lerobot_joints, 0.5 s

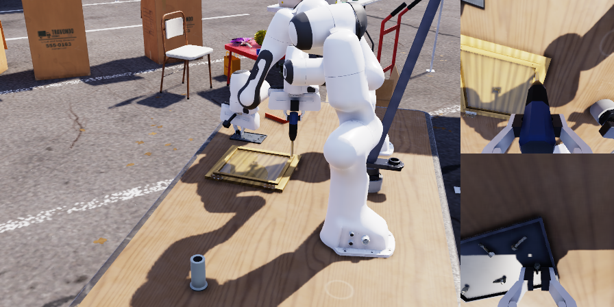R joints 16 32 -11 130 18 19 101, 584 -339 16, 1 0 -100, 93 -38 1, 9. L joints 17 14 46 128 -15 43 -7, 306 -122 195, 0 0 -100, -98 -17 0, 32. Camera 34 1705 901, 25 -87 -43, -96 -28 0
{"right_j1.pos": 16.3, "right_j2.pos": 32.2, "right_j3.pos": -11.3, "right_j4.pos": 129.6, "right_j5.pos": 18.0, "right_j6.pos": 19.5, "right_j7.pos": 101.5, "right_grip.pos": 11, "left_j1.pos": 17.4, "left_j2.pos": 14.0, "left_j3.pos": 45.9, "left_j4.pos": 127.7, "left_j5.pos": -14.5, "left_j6.pos": 43.4, "left_j7.pos": -7.0, "left_grip.pos": 40}

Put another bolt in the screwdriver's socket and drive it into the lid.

{"right_j1.pos": 16.2, "right_j2.pos": 32.2, "right_j3.pos": -11.3, "right_j4.pos": 129.7, "right_j5.pos": 18.0, "right_j6.pos": 19.5, "right_j7.pos": 101.5, "right_grip.pos": 0, "left_j1.pos": 17.8, "left_j2.pos": 14.7, "left_j3.pos": 45.5, "left_j4.pos": 128.3, "left_j5.pos": -15.5, "left_j6.pos": 42.3, "left_j7.pos": -6.3, "left_grip.pos": 0}
